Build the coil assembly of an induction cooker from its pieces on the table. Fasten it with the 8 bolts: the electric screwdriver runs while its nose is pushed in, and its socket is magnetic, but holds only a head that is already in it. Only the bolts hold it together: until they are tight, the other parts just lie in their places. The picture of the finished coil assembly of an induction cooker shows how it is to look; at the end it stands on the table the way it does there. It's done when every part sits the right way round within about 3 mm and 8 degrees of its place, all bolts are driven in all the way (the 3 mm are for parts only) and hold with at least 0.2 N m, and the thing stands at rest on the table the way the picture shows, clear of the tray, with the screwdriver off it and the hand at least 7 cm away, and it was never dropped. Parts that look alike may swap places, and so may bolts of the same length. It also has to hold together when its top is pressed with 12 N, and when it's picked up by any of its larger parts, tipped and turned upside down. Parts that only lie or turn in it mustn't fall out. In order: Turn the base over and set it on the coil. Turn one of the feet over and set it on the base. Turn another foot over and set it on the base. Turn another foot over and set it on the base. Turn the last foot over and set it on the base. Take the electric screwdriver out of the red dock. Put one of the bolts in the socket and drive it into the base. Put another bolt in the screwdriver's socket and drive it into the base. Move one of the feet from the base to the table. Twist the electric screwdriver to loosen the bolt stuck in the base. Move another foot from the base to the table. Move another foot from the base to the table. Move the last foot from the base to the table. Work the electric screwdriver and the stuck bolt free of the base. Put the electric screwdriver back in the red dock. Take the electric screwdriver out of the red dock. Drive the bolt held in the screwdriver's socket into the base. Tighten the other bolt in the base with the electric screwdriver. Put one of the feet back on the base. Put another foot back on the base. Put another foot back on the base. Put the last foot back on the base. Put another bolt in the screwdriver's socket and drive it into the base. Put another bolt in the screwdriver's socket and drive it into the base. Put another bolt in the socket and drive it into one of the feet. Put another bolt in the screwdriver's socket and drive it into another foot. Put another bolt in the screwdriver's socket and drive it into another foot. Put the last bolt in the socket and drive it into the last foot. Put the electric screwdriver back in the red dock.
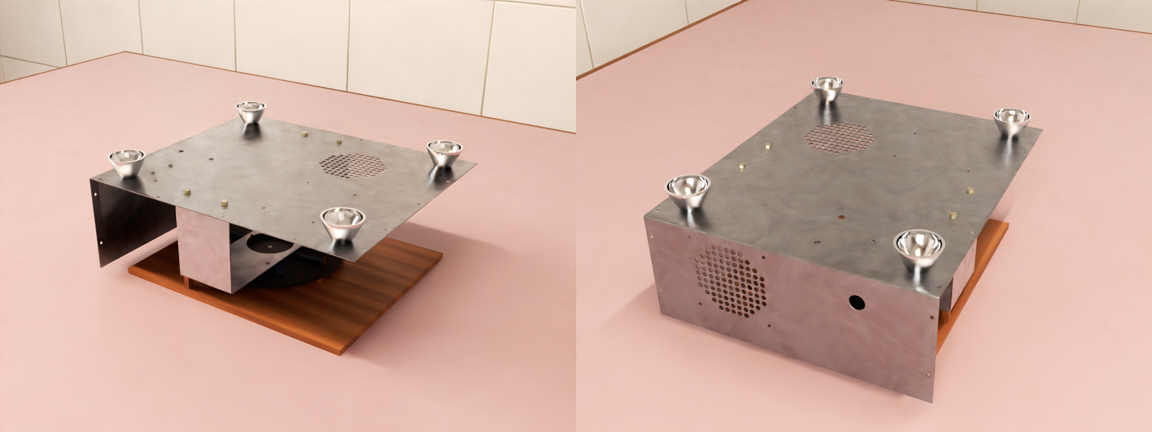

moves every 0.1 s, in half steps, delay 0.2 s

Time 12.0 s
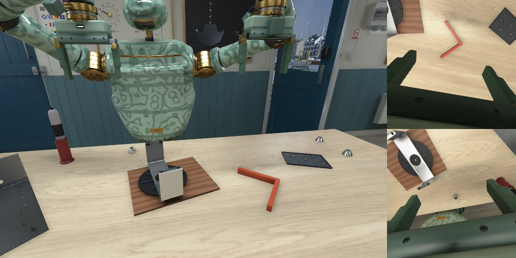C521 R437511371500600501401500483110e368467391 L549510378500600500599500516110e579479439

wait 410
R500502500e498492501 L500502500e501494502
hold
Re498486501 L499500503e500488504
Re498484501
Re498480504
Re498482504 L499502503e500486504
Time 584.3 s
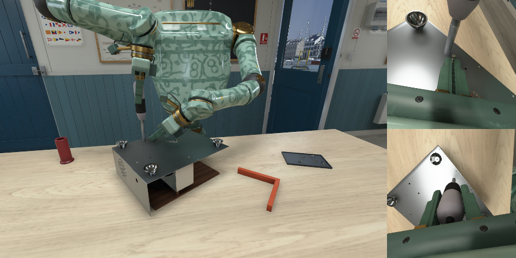C521 R457531391481598495476500597031e398460406 L464564393423561521527500596002e559524430

hold
hold
hold
hold
R506490499
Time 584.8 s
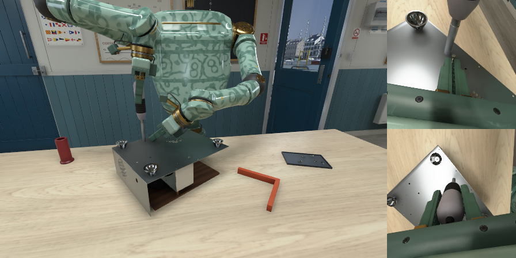C521 R457531391481598495476500597031e398460406 L464564393423561521527500596002e559524430

R508490498502500499500
R508490498503500501500
R509490495
R510490497503500501500
L504534502
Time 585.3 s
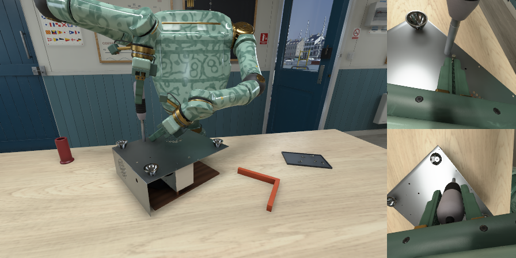C521 R457531391481598496476499597031e399460406 L464564393423561521527501596002e559524430

hold
hold
hold
hold
hold
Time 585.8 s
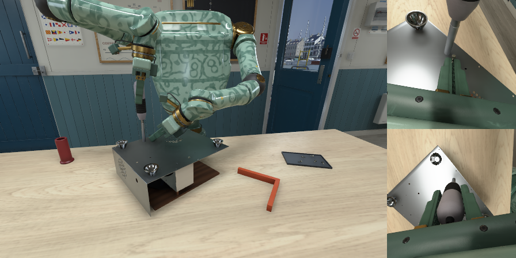C521 R457531391480598496476499597031e400460406 L464564393423561521527501596002e559524430

hold
hold
hold
hold
hold
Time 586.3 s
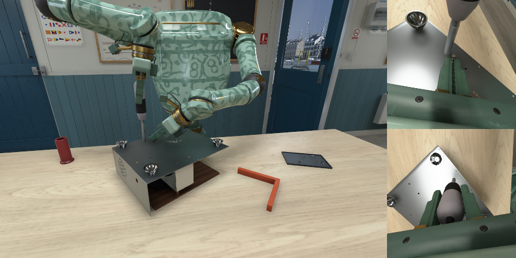C521 R457531391480598496476499597031e399460406 L464564393423561521527501596002e559524430

hold
hold
R507490496
hold
hold
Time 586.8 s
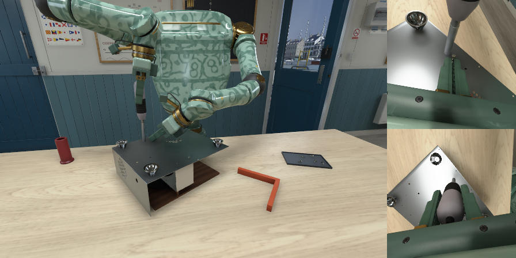C521 R458531391480598496476499597031e399460406 L464564393423561521526501596002e559524430

hold
hold
hold
hold
hold
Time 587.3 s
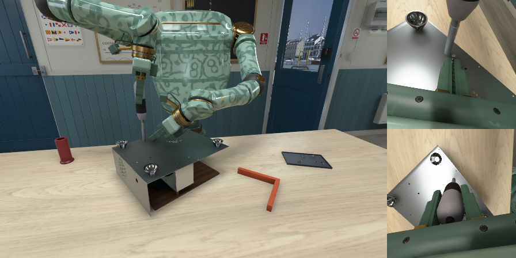C521 R457531391480598496476499597031e399460406 L464564393423561521526501596002e559524430

hold
hold
hold
hold
hold
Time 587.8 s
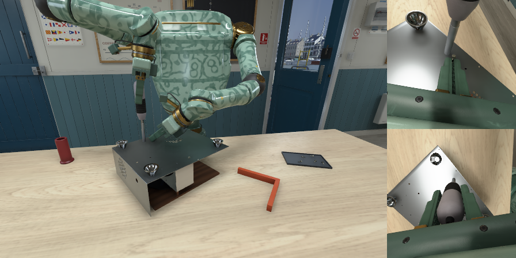C521 R457531391480598496476499597031e399460406 L464564393423561521526501596002e559524430

hold
hold
hold
hold
hold
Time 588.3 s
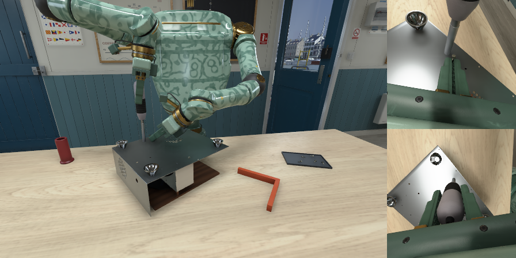C521 R457531391480598496476499597031e399460406 L464564393423561521526501596002e559524430

hold
hold
hold
hold
hold
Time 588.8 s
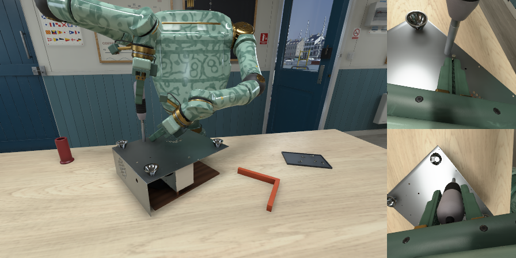C521 R457531391480598496476499597031e399460406 L464564393423561521526501596002e559524430

hold
hold
hold
hold
hold
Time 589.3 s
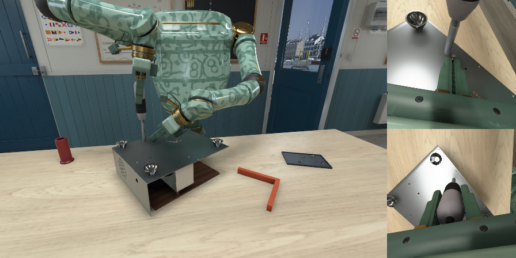C521 R457531391480598496476499597031e399460406 L464564393423561521526501596002e559524430

hold
hold
hold
hold
hold
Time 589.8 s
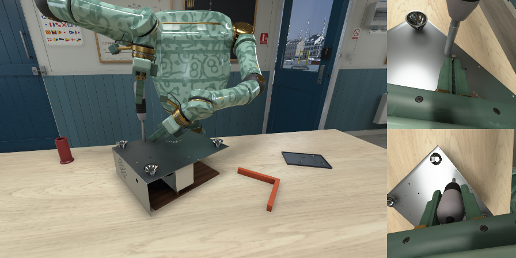C521 R458531391480598496476499597031e399460406 L464564393423561521526501596002e559524430

hold
hold
hold
hold
hold
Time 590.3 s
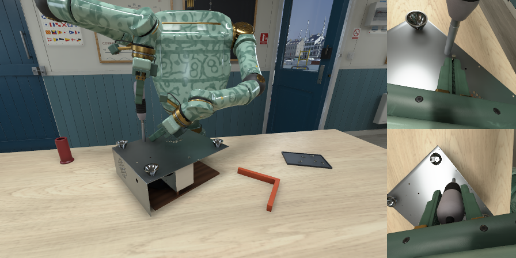C521 R458531391480598496476499597031e399460406 L464564393423561521526501596002e559524430

hold
hold
hold
hold
hold
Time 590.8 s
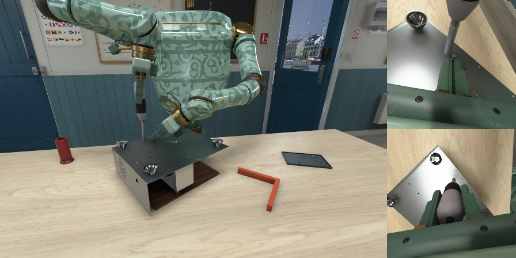C521 R457531391480598496476499597031e399460406 L464564393423561521526501596002e559524430

hold
hold
hold
hold
hold
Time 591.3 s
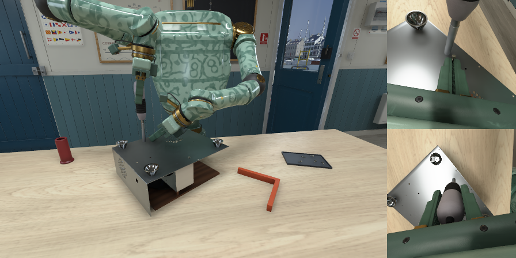C521 R457531391480598496476499597031e399460406 L464564393423561521526501596002e559524430

hold
hold
hold
hold
hold
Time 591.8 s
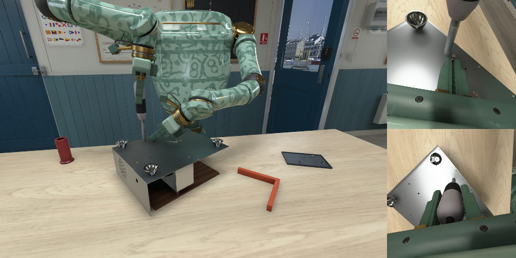C521 R457531391480598496476499597031e399460406 L464564393423561521526501596002e559524430

hold
hold
hold
hold
hold
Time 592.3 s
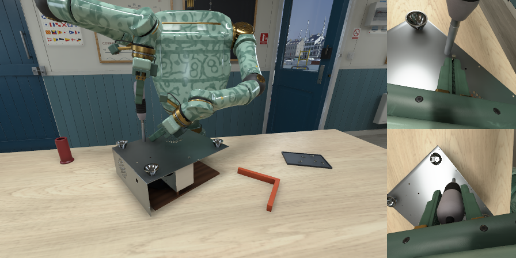C521 R457531391480598496476499597031e399460406 L464564393423561521526501596002e559524430

hold
hold
hold
hold
hold
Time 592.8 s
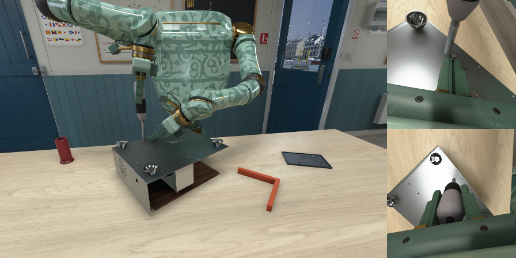C521 R457531391480598496476499597031e399460406 L464564393423561521526501596002e559524430

hold
hold
hold
hold
hold
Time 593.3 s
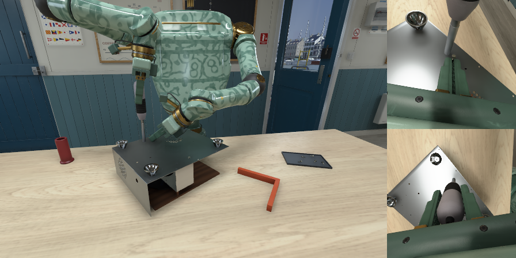C521 R457531391480598496476499597031e399460406 L464564393423561521526501596002e559524430

hold
hold
hold
hold
hold
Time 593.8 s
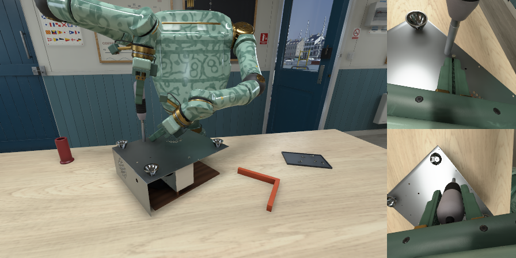C521 R458531391480598496476499597031e399460406 L464564393423561521526501596002e559524430

hold
hold
hold
hold
hold
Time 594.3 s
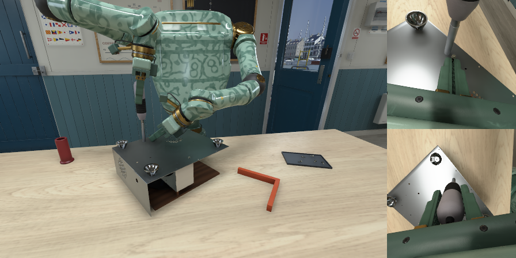C521 R457531391480598496476499597031e399460406 L464564393423561521526501596002e559524430

hold
hold
hold
hold
hold
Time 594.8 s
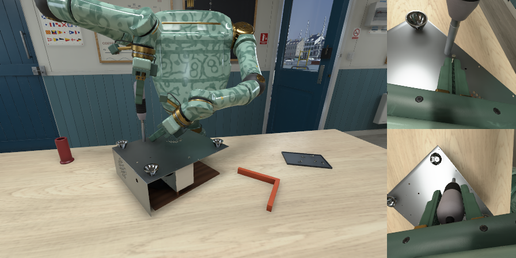C521 R458531391480598496476499597031e399460406 L464564393423561521526501596002e559524430

hold
hold
hold
hold
hold
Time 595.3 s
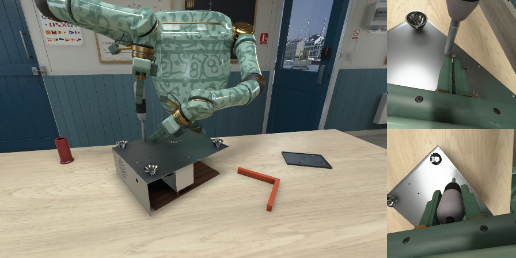C521 R458531391480598496476499597031e399460406 L464564393423561521526501596002e559524430

R504490500501500497500
R503490501
R503490501498500497500
R501490502497500495500
R499490503497500495500
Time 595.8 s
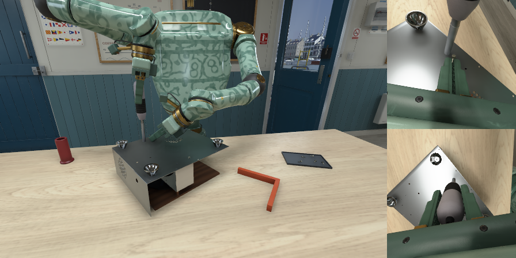C521 R457531391481598495476500597031e398460406 L464564393423561521527501596002e559524430

R499490503496500493500
R498490504496500493500
R499490505495500491500
R499490505
R499490503
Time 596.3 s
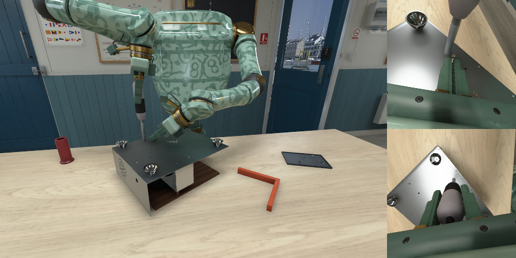C521 R456531392483598494476502597031e396461407 L464564393423560521527500596002e559524430

R499490503496500493500
hold
hold
hold
hold
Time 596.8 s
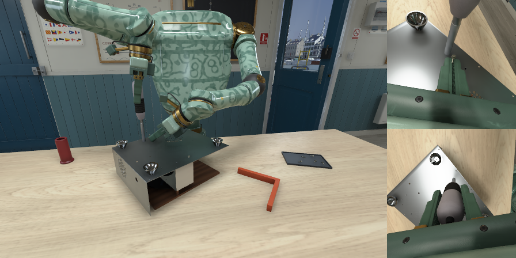C521 R456531392484598494476502597031e395461408 L464564393423560521527501596002e559525430

hold
L505534501
hold
hold
hold
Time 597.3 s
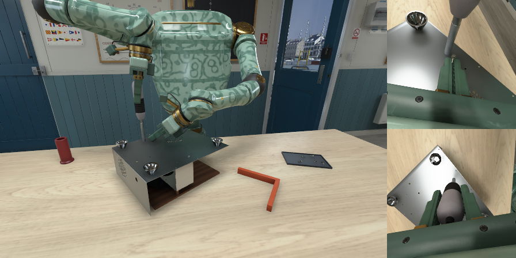C521 R456531392484599494476502597031e395461408 L464564393423560521527500596002e559525430

hold
hold
hold
hold
hold
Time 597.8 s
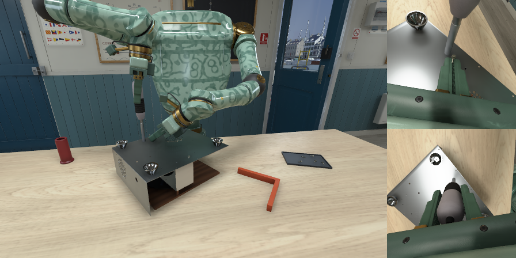C521 R456531392484599494476502597031e395461408 L464564393423560521527501596002e559524430

hold
hold
hold
hold
hold
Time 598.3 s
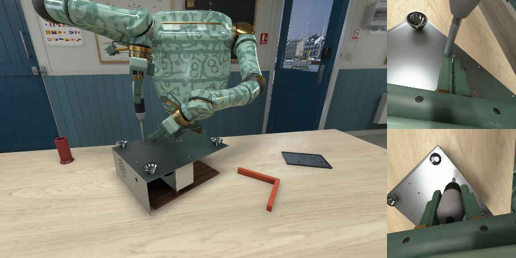C521 R456531392484599494476502597031e395461408 L464564393423560521527501596002e559524430

hold
hold
hold
hold
hold
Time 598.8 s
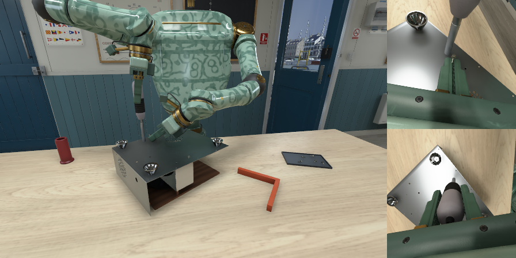C521 R456531392484599494476502597031e395461408 L464564393423560521527501596002e559525430

hold
hold
hold
hold
hold
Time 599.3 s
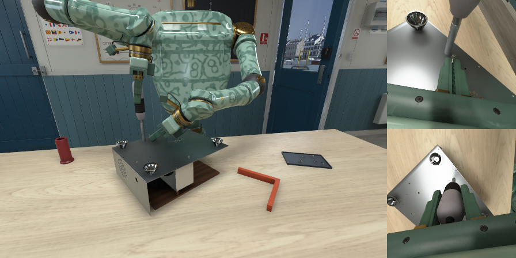C521 R456531392484599494476502597031e395461408 L464564393423560521527501596002e559525430

hold
hold
hold
hold
hold
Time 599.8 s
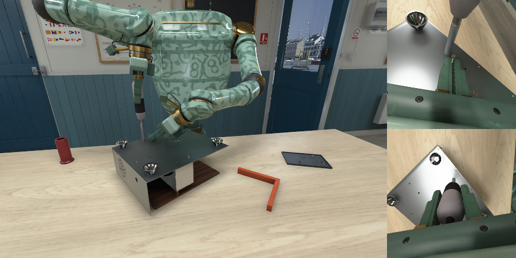C521 R456531392484599494476502597031e395461408 L464564393423560521527501596002e559525430

hold
hold
hold
hold
hold
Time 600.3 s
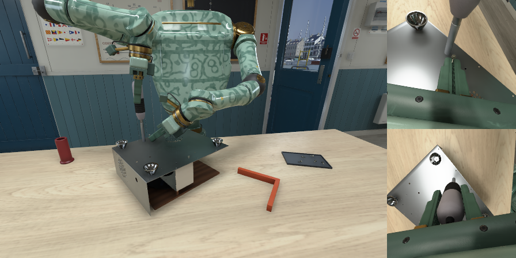C521 R456531392484599494476502597031e395461408 L464564393423560521527500596002e559525430

hold
hold
hold
hold
hold
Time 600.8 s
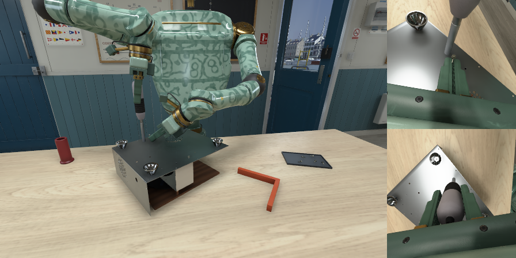C521 R456531392484599494476502597031e395461408 L464564393423560521527501596002e559524430

hold
hold
hold
hold
hold
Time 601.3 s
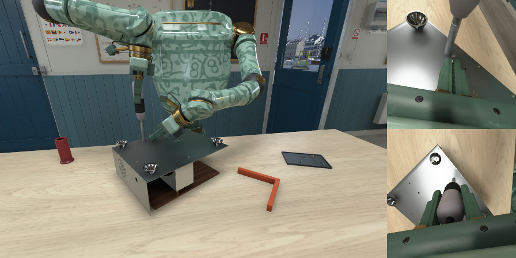C521 R456531392484599494476502597031e395461408 L464564393423560521527501596002e559525430

hold
hold
hold
hold
hold
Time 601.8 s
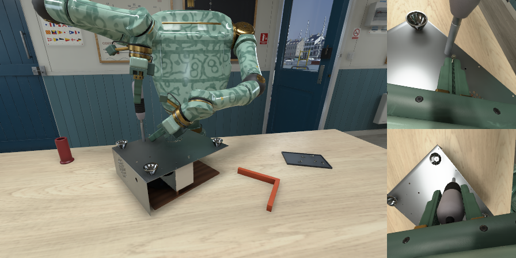C521 R456531392484599494476502597031e395461408 L464564393423560521527500596002e559525430

hold
hold
hold
hold
hold
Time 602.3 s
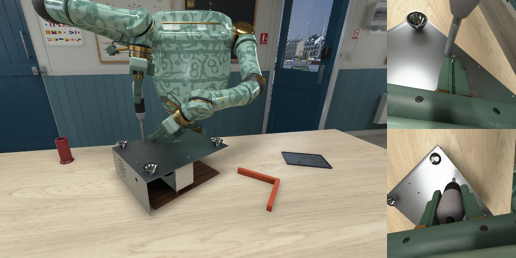C521 R456531392484599494476502597031e395461408 L464564393423560521527501596002e559525430

hold
hold
hold
hold
hold
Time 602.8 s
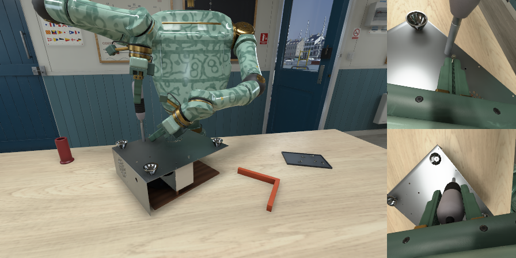C521 R456531392484599494476502597031e395461408 L464564393423560521527501596002e559525430

hold
hold
hold
hold
hold
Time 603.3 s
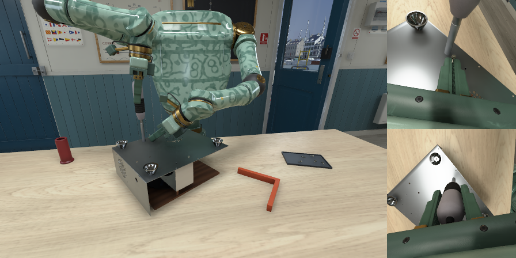C521 R456531392484599494476502597031e395461408 L464564393423560521527501596002e559525430

hold
hold
hold
hold
hold
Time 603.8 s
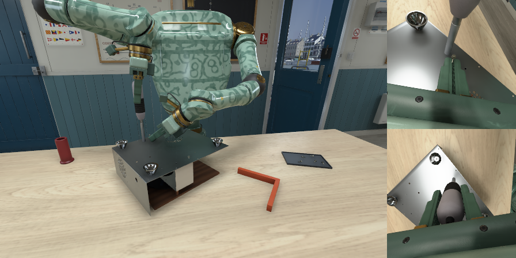C521 R456531392484599494476502597031e395461408 L464564393423560521527501596002e559525430

hold
hold
hold
hold
hold
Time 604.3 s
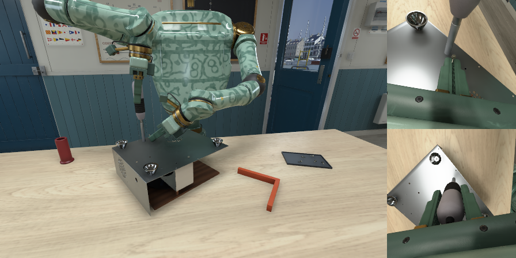C521 R456531392484599494476502597031e395461408 L464564393423560521527501596002e559525430

hold
hold
hold
hold
hold
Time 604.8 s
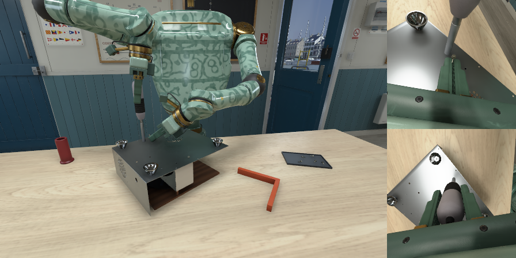C521 R456531392484599494476502597031e395461408 L464564393423560521527501596002e559525430

hold
hold
hold
R500490500499500494500
R498490497
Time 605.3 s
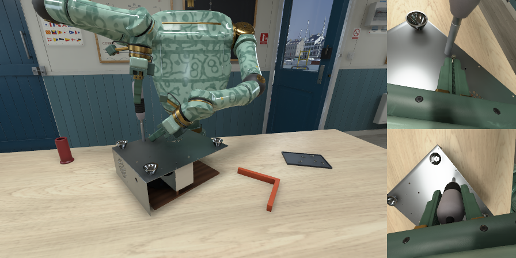C521 R456531392484599494476502597031e395461408 L464564393423560521527501596002e559525430

R500490496501500495500
R499490494503500493500
R499490494504500495500
R503490493
R503490493503500498500
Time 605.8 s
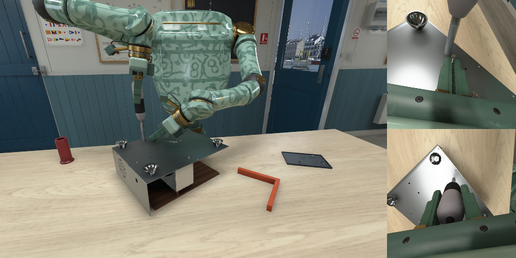C521 R456531391484599496476500597031e396461408 L464564393423561520526501596002e559524430

R505490492504500500500
R506490494503500501500
R509490495504500502500
R510490497502500503500
R509490499500500504500
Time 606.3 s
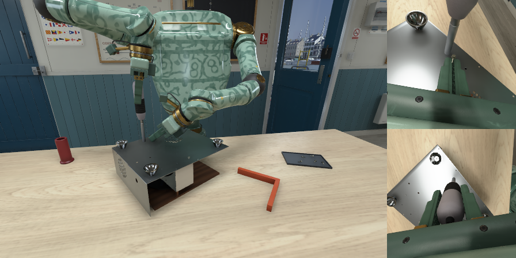C521 R457531391482598497476499597031e398460406 L464564393423561520526501596002e559524430

R509490499499500503500
R508490502498500504500
R508490502495500503500
R508490505
R506490506494498501500
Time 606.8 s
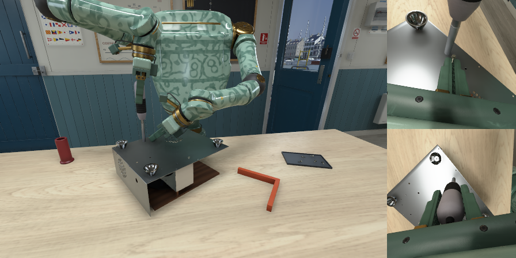C521 R458531392481598495476500597031e399460406 L464564393423561521527500596002e559524430

R504490507493498500500
R501490506492500498500
R500490507492500495500
R499490505
R498490504494498494500
